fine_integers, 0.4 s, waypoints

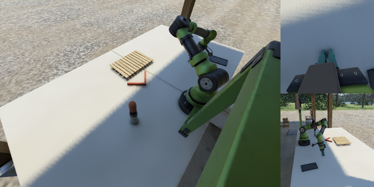R 199 -386 778, 19 -1 -98, -6 -100 -1, 12. Camera 29 445 1297, 40 -44 -80, -74 -67 0
19914,-38551,77759,31252,-946,3052,1212

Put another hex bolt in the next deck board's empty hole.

19814,-38486,79111,31430,-1022,650,1712
